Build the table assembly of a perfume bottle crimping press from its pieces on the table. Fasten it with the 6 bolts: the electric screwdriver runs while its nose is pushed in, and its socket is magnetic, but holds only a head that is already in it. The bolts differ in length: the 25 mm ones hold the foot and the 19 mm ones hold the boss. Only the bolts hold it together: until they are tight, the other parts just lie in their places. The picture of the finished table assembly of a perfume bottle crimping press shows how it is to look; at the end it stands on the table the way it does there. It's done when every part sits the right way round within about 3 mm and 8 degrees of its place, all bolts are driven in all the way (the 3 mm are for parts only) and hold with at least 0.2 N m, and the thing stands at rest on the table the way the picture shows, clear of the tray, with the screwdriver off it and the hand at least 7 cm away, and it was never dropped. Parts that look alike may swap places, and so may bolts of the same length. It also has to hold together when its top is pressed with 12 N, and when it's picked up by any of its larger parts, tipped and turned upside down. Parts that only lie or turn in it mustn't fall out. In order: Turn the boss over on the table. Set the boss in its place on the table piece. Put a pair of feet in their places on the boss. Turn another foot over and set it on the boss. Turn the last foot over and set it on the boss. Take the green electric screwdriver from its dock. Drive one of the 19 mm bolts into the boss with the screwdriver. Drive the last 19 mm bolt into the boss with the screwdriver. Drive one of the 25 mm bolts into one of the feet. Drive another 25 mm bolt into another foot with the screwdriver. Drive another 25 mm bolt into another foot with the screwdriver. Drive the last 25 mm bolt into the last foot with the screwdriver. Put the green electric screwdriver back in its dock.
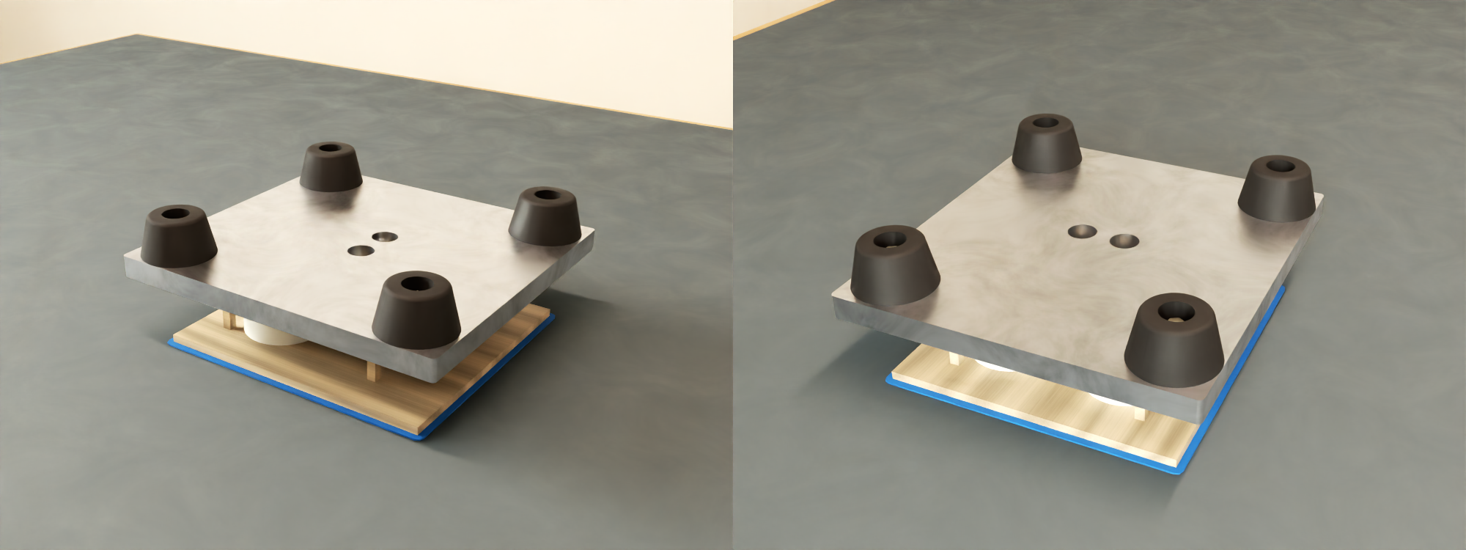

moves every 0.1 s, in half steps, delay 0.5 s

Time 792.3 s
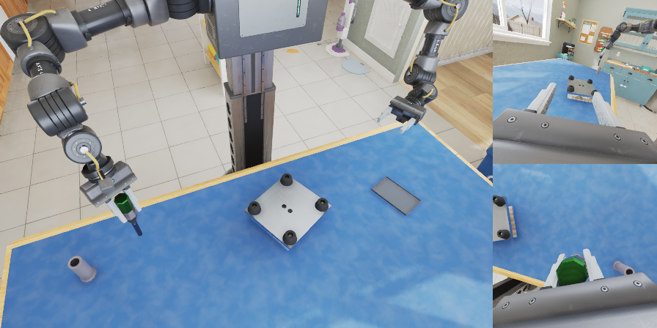C549 R417666349526593474431499428032e372585421 L615674440427506432432500573070e664610518

R401502468497520498500
R417512475497516498500
R438524483498512499500
R462534490500508500500e515510481
R482538494500504500500
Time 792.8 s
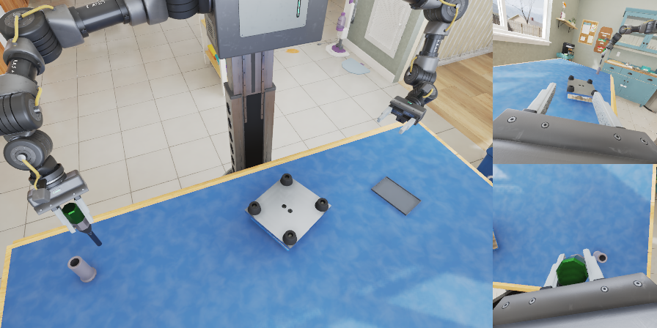C549 R389665341522592466418499443032e370585423 L615674440427506432432500573070e664610518

R497532498
R502520501
R502506501
hold
hold
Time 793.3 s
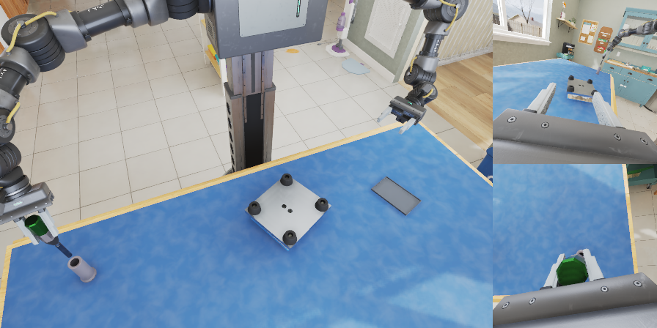C549 R372671336520591463412500453032e373588419 L615674440427506432432500573070e664610517

hold
hold
hold
hold
hold
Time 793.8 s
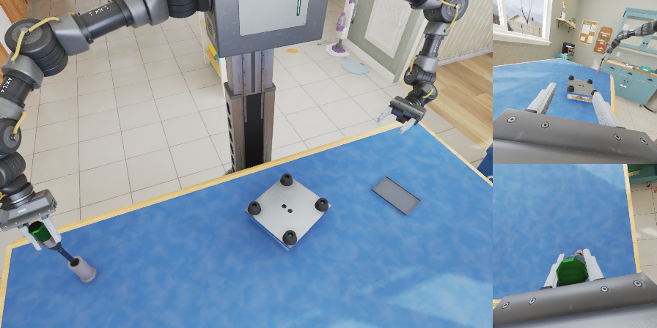C549 R372675336520591463412500453032e374589418 L615674440427506432432500573070e664610517

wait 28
R501498503
R501502503
R499510502
R499524497
R501538498
R503554499
R501562503
R501566503
R500562504
R501556503
